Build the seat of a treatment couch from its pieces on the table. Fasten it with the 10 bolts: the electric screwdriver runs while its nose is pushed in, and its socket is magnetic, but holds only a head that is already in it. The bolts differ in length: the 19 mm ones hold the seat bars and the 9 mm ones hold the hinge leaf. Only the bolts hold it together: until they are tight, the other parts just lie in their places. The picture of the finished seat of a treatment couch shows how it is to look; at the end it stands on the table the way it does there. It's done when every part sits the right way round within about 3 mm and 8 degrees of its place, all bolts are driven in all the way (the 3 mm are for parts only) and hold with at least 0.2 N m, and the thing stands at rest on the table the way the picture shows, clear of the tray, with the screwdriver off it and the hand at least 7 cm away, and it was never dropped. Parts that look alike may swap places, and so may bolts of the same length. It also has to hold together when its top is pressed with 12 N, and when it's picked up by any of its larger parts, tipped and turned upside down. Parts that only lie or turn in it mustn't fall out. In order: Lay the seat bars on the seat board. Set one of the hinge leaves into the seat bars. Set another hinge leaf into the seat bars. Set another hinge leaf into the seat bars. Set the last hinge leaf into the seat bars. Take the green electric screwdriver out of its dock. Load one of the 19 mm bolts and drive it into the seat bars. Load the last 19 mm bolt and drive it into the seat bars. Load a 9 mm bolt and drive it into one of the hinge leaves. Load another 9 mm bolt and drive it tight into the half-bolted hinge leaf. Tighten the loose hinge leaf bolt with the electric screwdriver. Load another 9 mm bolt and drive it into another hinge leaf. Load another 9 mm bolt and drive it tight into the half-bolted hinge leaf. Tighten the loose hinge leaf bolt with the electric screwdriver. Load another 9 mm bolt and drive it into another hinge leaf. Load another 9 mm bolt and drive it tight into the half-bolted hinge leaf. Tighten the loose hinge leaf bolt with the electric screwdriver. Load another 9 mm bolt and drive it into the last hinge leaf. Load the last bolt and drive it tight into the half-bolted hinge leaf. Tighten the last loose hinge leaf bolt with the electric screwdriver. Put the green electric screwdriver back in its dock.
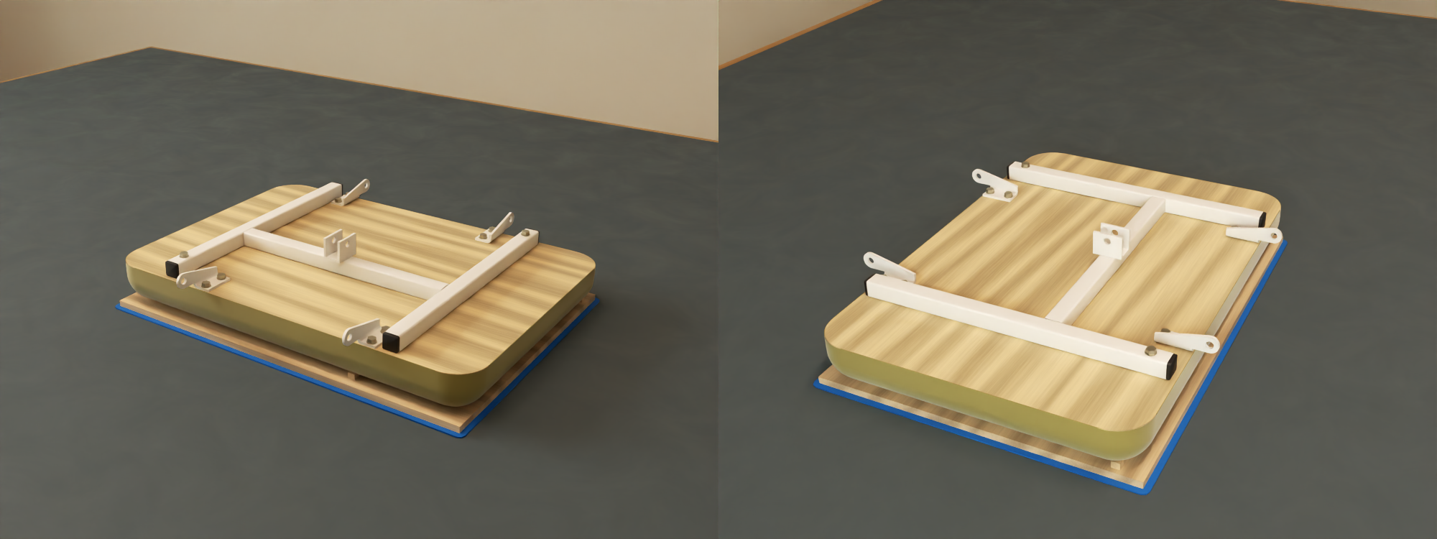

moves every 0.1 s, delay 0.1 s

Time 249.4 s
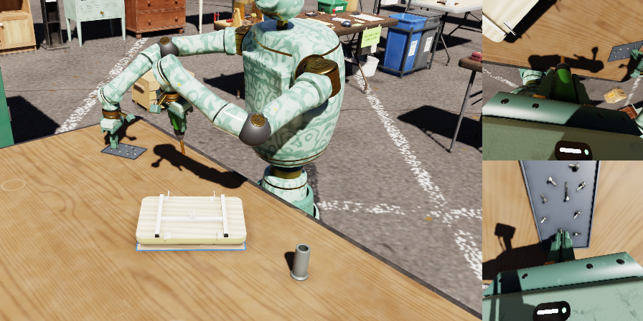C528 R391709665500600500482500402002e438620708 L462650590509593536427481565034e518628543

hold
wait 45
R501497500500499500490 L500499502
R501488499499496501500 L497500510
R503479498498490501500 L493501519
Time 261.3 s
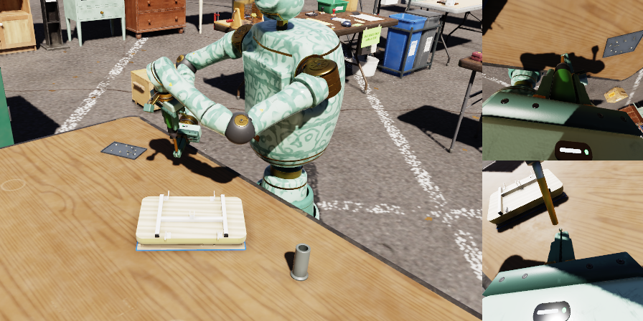C528 R456692622481548414403501523002e454644737 L454658609508593536429480567034e509634557

L498501502500503501500
L499501502500502501500
hold
L500501501
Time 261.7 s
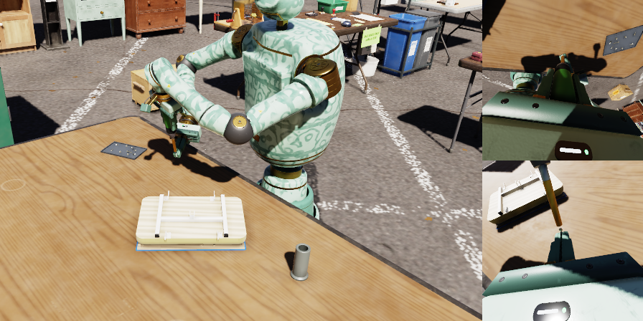C528 R456692622481548414403501523002e454644737 L453658609508593536433478571034e508635559

L501501500
L501501501
L501501501
hold
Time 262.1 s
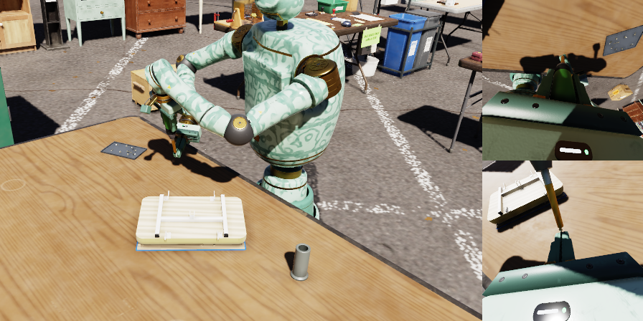C528 R456692622481548414403501523002e454644737 L453659609508593536433478571034e508636559

hold
L501499500
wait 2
L500500500
hold
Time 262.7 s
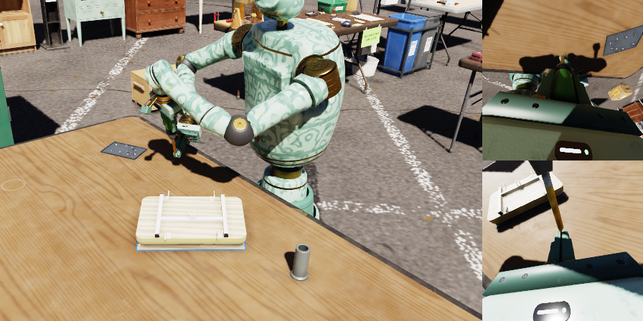C528 R456692622481548414403501523002e454644737 L453660610508593536433478571034e509636560

hold
L501499501500499500500
L501499501500497499500
L501500500500496498500
L501500500500496498500
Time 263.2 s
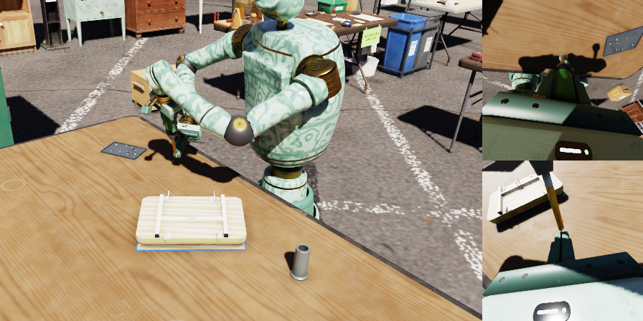C528 R456692622481548414403501523002e454644737 L453660610508593537431478569034e509636560

L501500500499496498500
R500498500 L501500501499496498500
L501500501499495498500
L501500501500495499500
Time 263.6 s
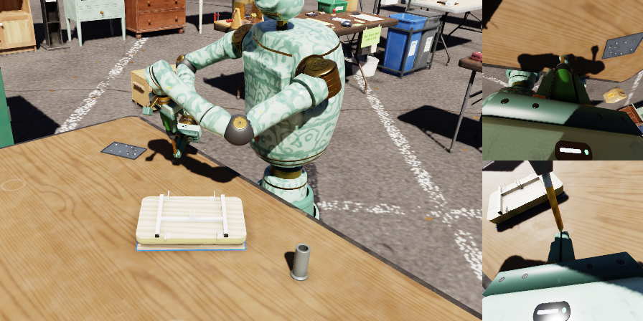C528 R456693622481548414403501522002e454644737 L453660610508593536427481565034e509636559

L501500500500496498500
L501500501499496498500
L500500501499497499500
hold
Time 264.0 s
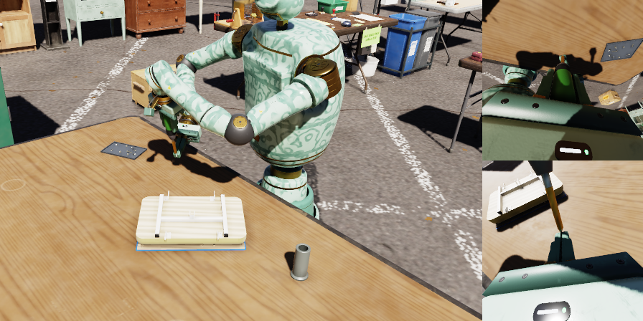C528 R456692622481548414403501522002e454644737 L453660610508593537422483560034e509635559

L501500500500499500500
hold
hold
hold
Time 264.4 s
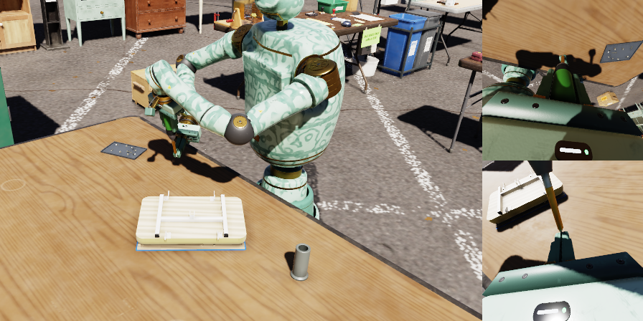C528 R456692622481548414403501523002e454644737 L453660610508593537421484559034e509635558

hold
L501499501
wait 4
L501500501
hold
L501500501500498499500
L500501501500495498500
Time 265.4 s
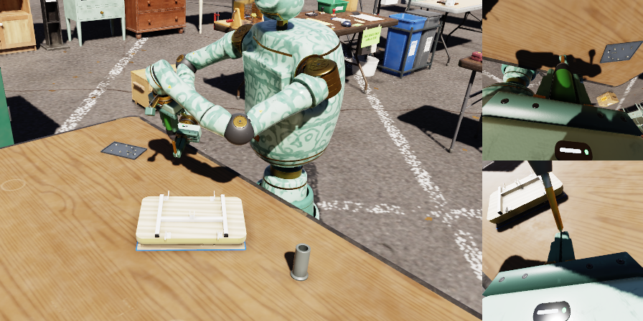C528 R456692622481548414403501523002e454644737 L453660610508593536421484559034e509635558

L500500500500493497500
L501500500500493497500
L501500501499493497500
L501500501499493497500
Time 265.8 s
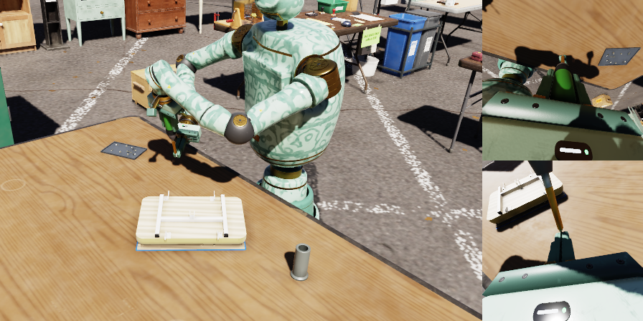C528 R456692622481548414403501522001e454644737 L453660610508593537416487552034e509634558

L500499500499492498500
L500499500499492498500
L500499500499493497500
L500499500499493497500
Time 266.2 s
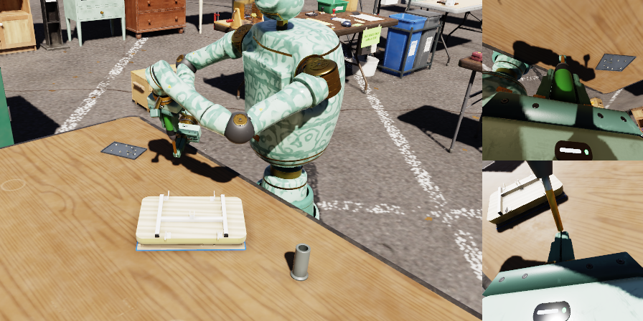C528 R456692622481548414403501523001e454644737 L453661610508593536410491543034e509633557

L500499500499492498500
L501499500499492498500
hold
L500499500500498500500
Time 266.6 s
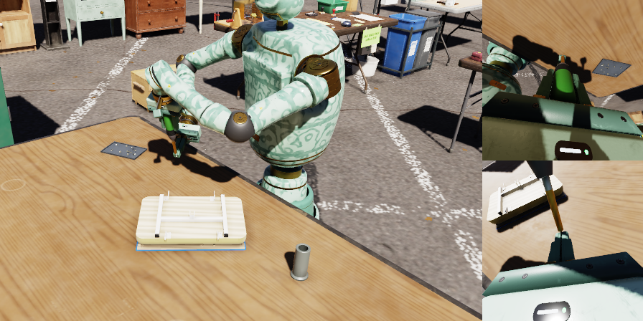C528 R456692622481548414403501523001e454644737 L453661610508593536406496533034e509632556

hold
hold
hold
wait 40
R501500500500500500515
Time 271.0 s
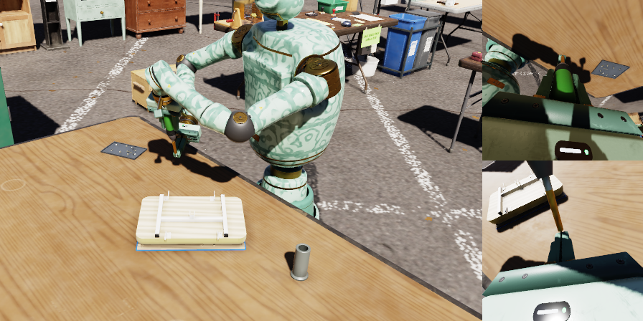C528 R456692622481548414403501523002e454644737 L453661610508593537405496531034e509632556

R501500500500500500512
hold
hold
R501498502 L501497500
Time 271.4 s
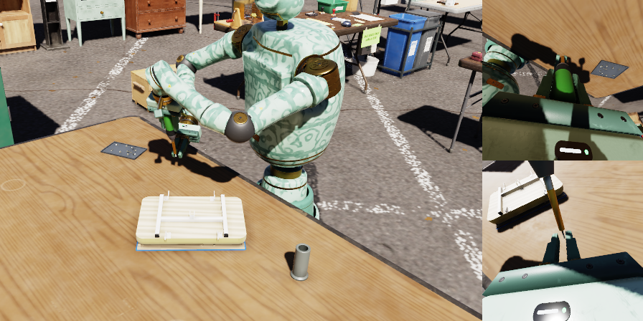C528 R456692622481548414403501523014e454644737 L453661610508593536405496531034e509632556

R503494510 L501489497
R503489519500501498500 L502483491499500500500
R495488527502508486500 L513485482496499500500
R485490529504516471500 L527493474494498501500e519495473
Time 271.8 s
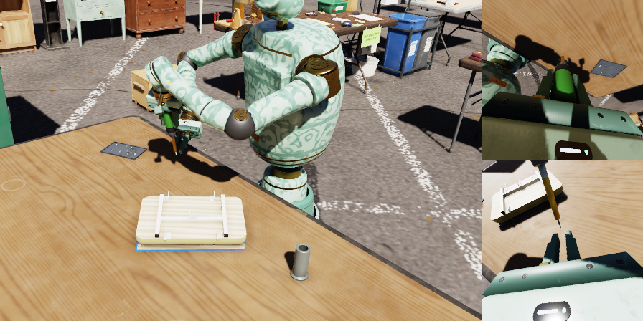C528 R457690627481549415403504524014e455642741 L454657607508593535405496531033e509629555

R477495523506524461500 L536498468492498501500
R472501516507530457500 L539501465491498501500
R469504513508534457500 L540502466491499500500
R468504513508536459500 L540503466491498500500
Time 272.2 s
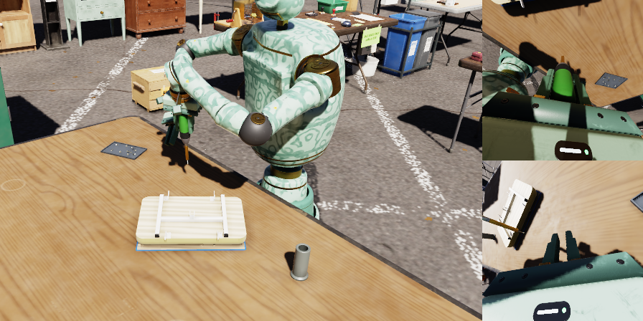C528 R446689636483566427434548558014e453631746 L468656594504597524404497528034e519627542

R467502513509539462500 L540503466491498501500e536496473
R468502513510541464500 L540502466491498501500
R469502514510543466500 L539502467491498501500
R469503514511544469500 L537502469492498501500
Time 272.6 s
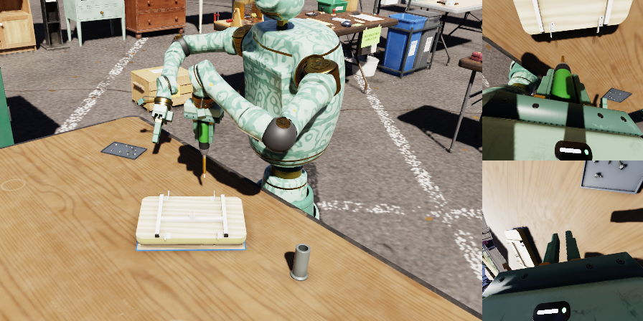C528 R432690642487583445507556583014e449625742 L485658580502599511403499525034e534625531

R469503514512546472500 L533502473493498501500
R469503514512548475500 L527501478494499500500
R470506514512549478500e488490475 L519500484495499500500
R471510514513550481500 L513500490
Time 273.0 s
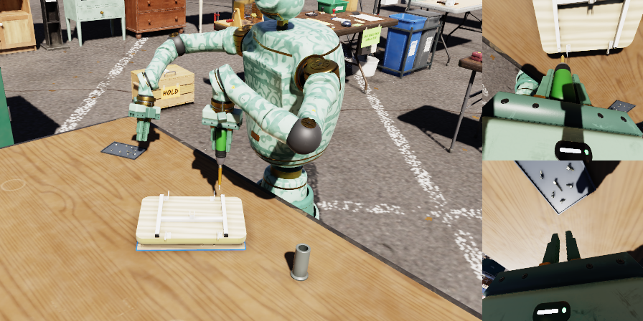C528 R419692648493594467575527560014e444622734 L497659570500600502403500524034e549622524

R473515513514551484500 L507500495
R475518512515550488500 L503499498499500500500
R478518511514545491500
R482516510512538495500
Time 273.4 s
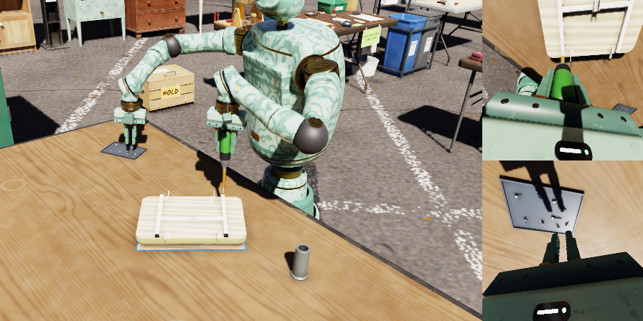C528 R408698653498599490600501496014e440620722 L500659568500600499403500523034e553621523

R490516507508524498500
R496515503504512500500
R499510501
hold
